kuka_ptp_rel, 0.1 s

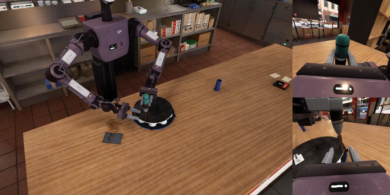R joints 68 64 -121 99 36 1 -107, 571 -201 93, 80 55 -22, 57 -82 0, 50. L joints 68 19 -100 81 18 -6 -107, 615 -173 206, 56 -82 -7, -82 -57 1, 36. Torso joints 698. Base. Camera 1197 -748 928, -55 54 -64, 70 71 0

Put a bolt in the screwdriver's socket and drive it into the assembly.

L: GRIP(1.0)
